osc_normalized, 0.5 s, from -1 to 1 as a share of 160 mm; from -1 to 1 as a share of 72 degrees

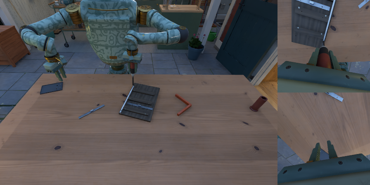R 466 -260 182, 0 0 -100, 96 -27 0, 24. L 364 162 171, 1 0 -100, -26 -96 0, 32. Base. Camera 1119 200 690, -72 0 -69, 0 100 1

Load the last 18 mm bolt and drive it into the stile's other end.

[0.000, 0.000, 0.000, 0.000, 0.000, 0.000, 0.57, 0.002, 0.002, 0.002, 0.000, 0.000, 0.000, 0.61, 0.000, 0.000, 0.000]
